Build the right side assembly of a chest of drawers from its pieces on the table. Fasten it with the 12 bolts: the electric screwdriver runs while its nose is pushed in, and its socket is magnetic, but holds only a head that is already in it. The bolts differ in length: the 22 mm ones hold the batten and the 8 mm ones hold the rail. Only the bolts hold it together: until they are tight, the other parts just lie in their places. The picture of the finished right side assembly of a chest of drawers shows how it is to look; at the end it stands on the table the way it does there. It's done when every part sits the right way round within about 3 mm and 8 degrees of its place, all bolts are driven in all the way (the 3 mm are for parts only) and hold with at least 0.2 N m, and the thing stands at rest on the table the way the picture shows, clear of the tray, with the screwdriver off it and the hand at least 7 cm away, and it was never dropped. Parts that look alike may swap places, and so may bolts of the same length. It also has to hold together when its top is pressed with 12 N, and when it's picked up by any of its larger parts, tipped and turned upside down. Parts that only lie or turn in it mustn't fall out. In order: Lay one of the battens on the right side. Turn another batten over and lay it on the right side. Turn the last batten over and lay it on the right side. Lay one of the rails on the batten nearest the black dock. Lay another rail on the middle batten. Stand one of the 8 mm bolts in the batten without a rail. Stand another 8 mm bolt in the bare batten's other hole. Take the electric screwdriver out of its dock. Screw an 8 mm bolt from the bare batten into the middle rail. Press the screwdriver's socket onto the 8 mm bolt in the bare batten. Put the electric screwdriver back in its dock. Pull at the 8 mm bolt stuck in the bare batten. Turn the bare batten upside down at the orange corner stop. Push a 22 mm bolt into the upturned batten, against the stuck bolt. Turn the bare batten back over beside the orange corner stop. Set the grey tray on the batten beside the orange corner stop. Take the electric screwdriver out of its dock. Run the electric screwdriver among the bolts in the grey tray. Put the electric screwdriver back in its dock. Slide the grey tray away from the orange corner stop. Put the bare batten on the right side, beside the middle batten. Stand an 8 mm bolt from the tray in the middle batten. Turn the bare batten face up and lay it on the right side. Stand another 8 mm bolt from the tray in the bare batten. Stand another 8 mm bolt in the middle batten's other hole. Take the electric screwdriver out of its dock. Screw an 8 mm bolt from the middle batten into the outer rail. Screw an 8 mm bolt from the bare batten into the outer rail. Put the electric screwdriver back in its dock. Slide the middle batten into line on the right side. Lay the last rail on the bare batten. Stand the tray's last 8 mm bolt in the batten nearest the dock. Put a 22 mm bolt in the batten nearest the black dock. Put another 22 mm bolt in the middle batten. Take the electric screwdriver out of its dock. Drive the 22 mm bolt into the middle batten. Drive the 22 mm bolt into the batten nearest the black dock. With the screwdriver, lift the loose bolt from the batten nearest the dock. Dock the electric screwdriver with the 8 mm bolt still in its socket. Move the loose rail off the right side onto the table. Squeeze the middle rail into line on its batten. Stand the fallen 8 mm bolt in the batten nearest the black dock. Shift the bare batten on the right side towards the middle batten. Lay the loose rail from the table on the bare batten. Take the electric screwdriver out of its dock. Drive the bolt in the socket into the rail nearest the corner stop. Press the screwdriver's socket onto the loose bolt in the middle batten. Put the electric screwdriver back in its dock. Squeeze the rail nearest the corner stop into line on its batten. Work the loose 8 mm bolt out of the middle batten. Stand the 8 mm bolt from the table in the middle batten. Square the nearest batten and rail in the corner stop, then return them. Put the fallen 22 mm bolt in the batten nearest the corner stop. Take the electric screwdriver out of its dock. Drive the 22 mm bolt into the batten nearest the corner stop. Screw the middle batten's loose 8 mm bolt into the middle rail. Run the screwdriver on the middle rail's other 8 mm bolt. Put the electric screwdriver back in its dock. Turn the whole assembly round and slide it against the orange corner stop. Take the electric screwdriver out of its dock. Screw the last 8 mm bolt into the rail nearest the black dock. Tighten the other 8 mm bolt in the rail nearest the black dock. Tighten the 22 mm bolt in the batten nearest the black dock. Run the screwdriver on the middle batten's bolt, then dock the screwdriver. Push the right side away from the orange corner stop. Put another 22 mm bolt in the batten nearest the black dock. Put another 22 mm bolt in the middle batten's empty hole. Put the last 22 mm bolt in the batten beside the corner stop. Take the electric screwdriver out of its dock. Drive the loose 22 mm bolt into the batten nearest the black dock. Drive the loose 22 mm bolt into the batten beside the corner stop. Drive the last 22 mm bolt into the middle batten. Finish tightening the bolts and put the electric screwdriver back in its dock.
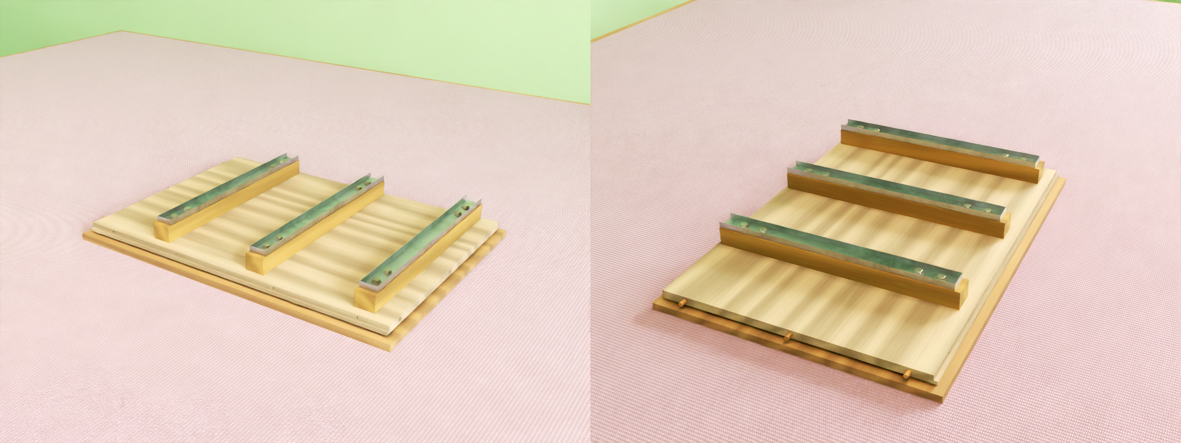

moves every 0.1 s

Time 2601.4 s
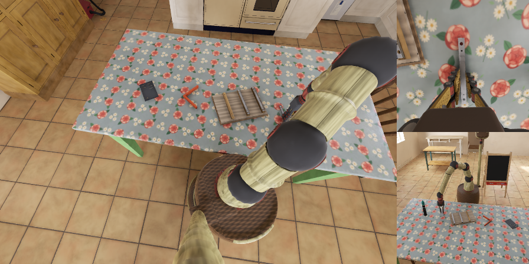C566 R637710368501600500599499513014e590562316

R499474499
R500469499
R500469499
R500474499
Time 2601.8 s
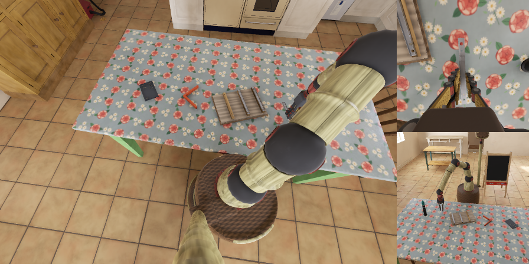C566 R638700368501600501599499513014e586556312

R499482499
R499490499
hold
hold
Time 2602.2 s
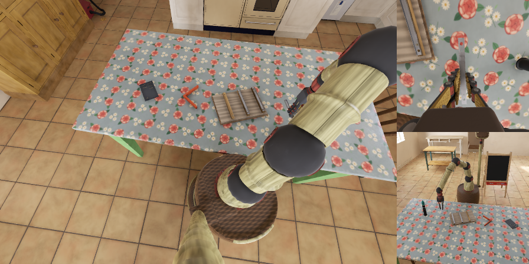C566 R637694368501600500599499513014e585553311

hold
hold
B500501500
B503506500
B508515500
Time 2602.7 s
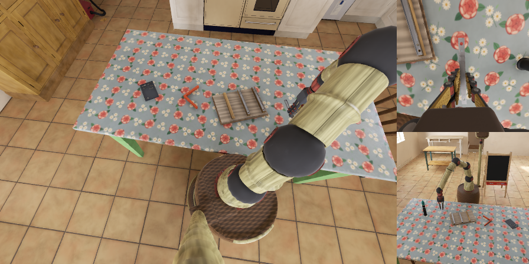C566 R637694368500600500599500513014e584554311

B513525500
B518534500
B522542500
B526550501
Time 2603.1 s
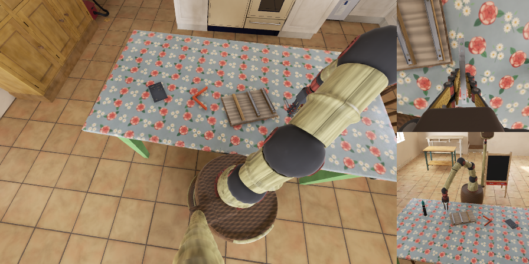C566 R636694368501600500599499513014e586553311

B529555501
B530558500
B531560500
B531560501
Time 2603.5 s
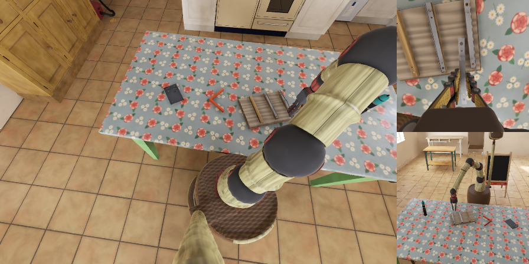C566 R637694368501600500599499513014e588553310

B530558501
B528554500
B525549500
B521542500
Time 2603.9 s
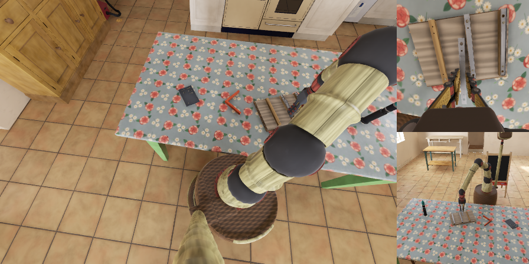C566 R638694368501600500599499513014e588553310

B517533500
B512523500
B507513501
hold
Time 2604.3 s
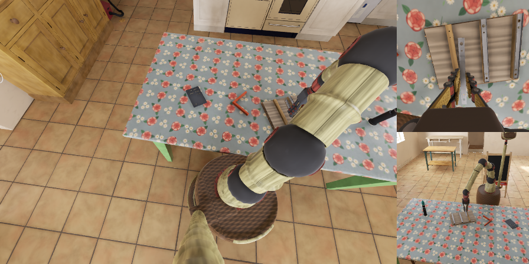C566 R639694368501600500599499513014e586553311

hold
hold
hold
hold
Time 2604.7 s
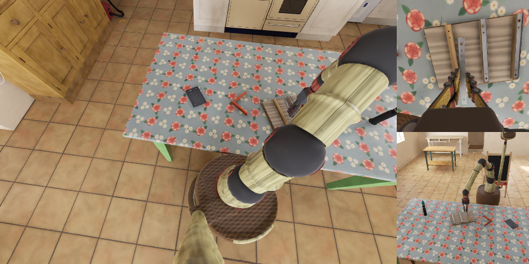C566 R637694368501600500599499513014e585554311

hold
hold
hold
hold
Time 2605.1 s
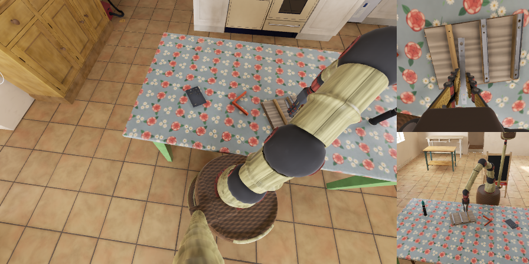C566 R637694368501600500599499513014e585554311

hold
hold
R499498499500502500500
R499497499500506500500
R499496500500515500500
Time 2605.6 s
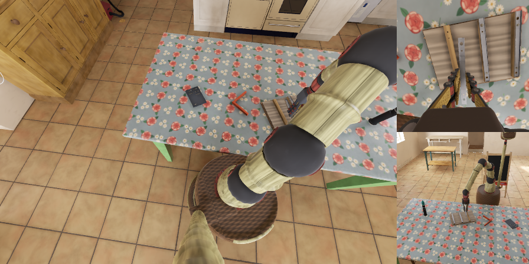C566 R637694368501600500600499506014e585553311

R498496502500524500500
R497497503500533500500
R496497503500541500500
R495497503501546500500
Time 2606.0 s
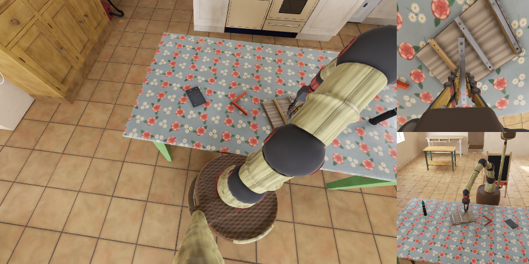C566 R637693369501600500593499463014e584553311

R495497504501548500500
R495498504500549500500
R495497505500549500500
R495497505500549500500
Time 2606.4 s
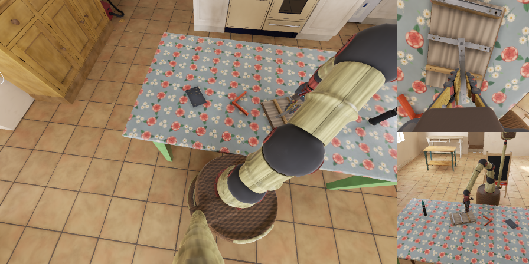C566 R634693372501600500538500407014e583553312

R495497505500549500500
R495497504500549500500
R496497504500550500500
R496497504500550500500
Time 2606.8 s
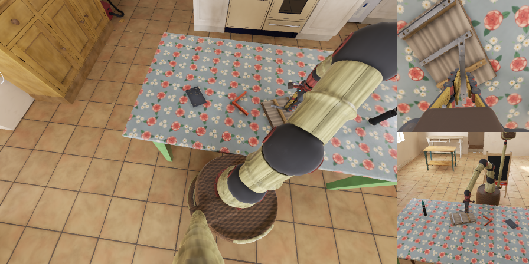C566 R633692374500600500466500406014e582553313

R495497504500549500500
R495498505500548500500
R495499505500546499500
R496503504500540499500
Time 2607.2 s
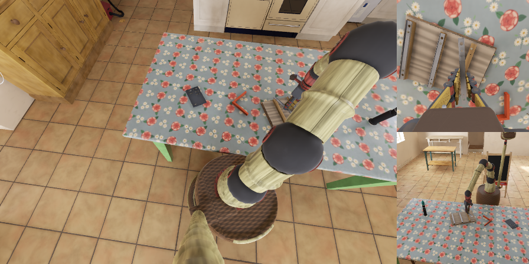C566 R630692376501600500414501449014e581554315

R496507503501531500500
R497510501501521500500
R498512500501512500500
R499511499500506500500
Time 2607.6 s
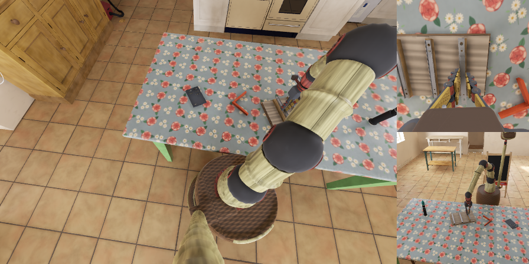C566 R629697377500600501403501474014e582556317

R499510498
R499506499
R499502499
hold
hold
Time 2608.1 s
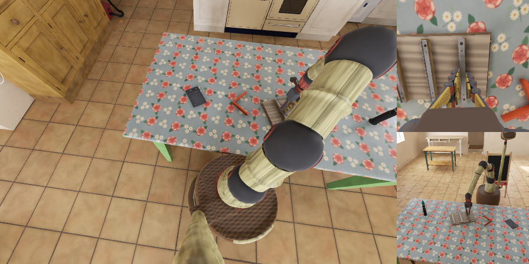C566 R629701377500600500403500476014e583558318

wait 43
R499499499
R499500499
R499501499
R500502500500500501500
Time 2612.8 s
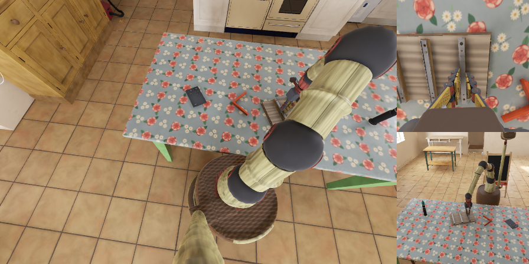C566 R629701377500600500403500476014e583558318

R500502500
R500501500
hold
hold
hold
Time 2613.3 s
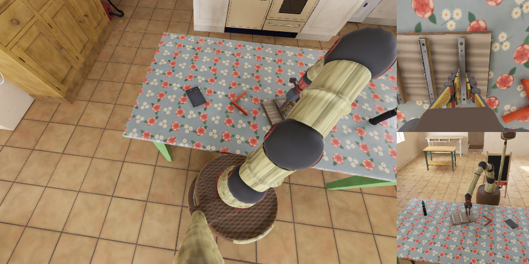C566 R629702377499600500403500476014e584559319

hold
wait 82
R500500498
hold
R500500499
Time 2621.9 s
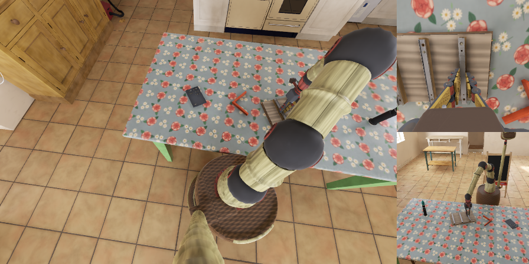C566 R629703377499600500403499476014e584559319

R499499500
R499500499
hold
hold
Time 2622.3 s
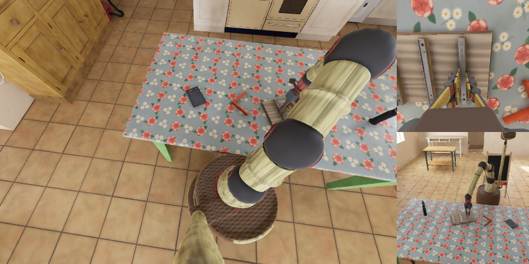C566 R629704377499600500403499476014e585560319

hold
R499498499
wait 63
R500498499500500500514
R500498499500500500507
hold
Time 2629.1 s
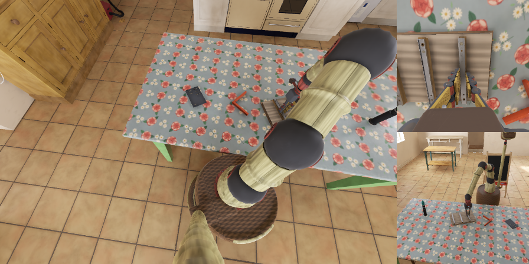C566 R629704377499600500403499476014e585560319

hold
hold
hold
hold
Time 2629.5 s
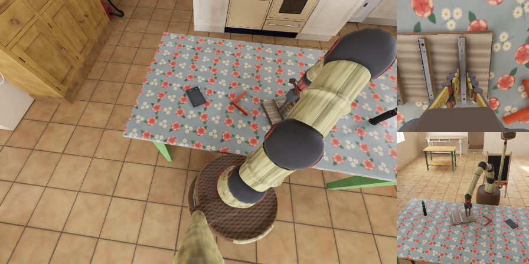C566 R629704377499600500403499476021e585560319

hold
hold
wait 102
R499496498
R499493498
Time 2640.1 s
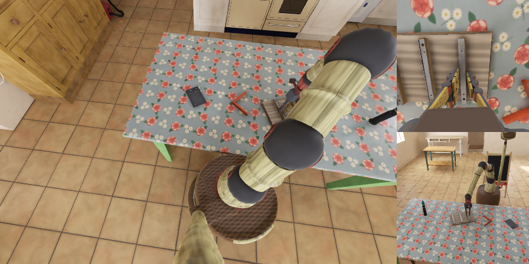C566 R629703377499600500403499476021e584559319

R499491499
R499490499
R499489499
R499490499
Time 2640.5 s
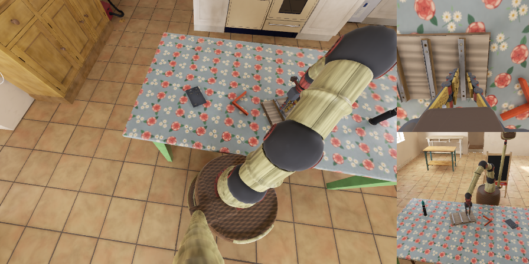C566 R629699377500600500403500476021e583558318

R500492499
R500495499
hold
R499498499
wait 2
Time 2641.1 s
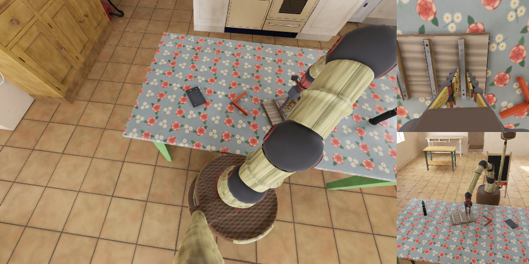C566 R629698377499600500403499476021e583557317

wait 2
R500497499
R500494499
R497490499500499500500
R491487500500497500500
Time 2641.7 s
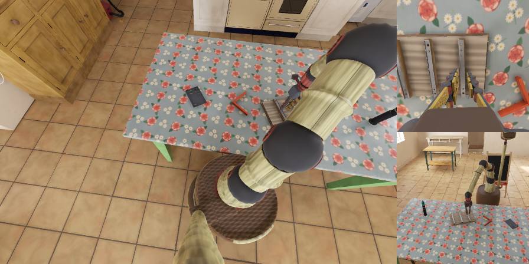C566 R628696377499600500403499475021e582556317

R483488501500493500490
R472489502500489500500
R463492504500485500500
R454496505500481500500
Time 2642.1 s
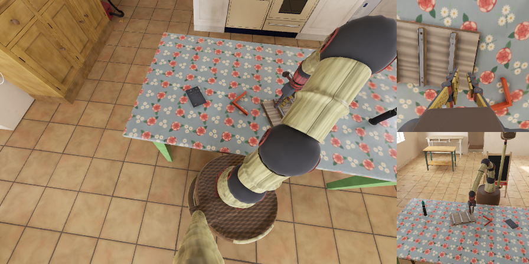C566 R618692379500600500408500461021e575552315

R449500506500479500500
R448501506500479501500
R448501506500478501500
R447501506501478501500
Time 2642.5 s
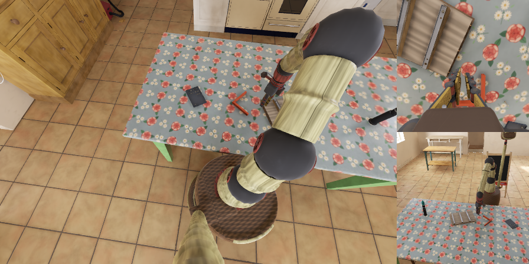C566 R594693382501600499428500431011e565549316

R446502506500478501500
R446501507500478501500
R446501508500478501500
R447501507501479501500
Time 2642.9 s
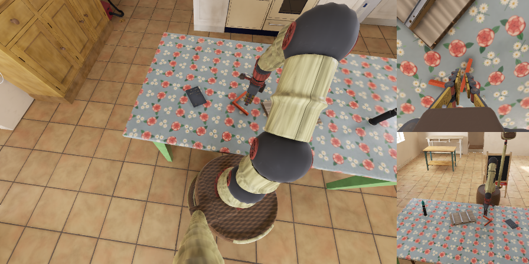C566 R571694385501600499454500411011e555548317

R447500506501479501500
R447500506500478501500
R447500507500478501500
R447501507500478501500
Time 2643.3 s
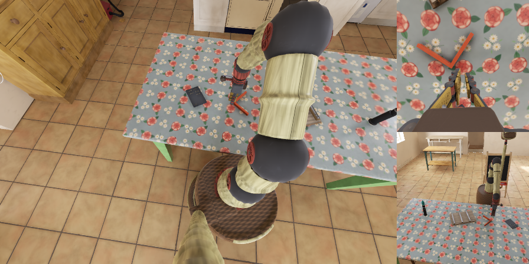C566 R549695388502600500484500401011e546548318

R447500506501478501500
R447500505501478502500
R446500505500479502500
R446502507500479501500
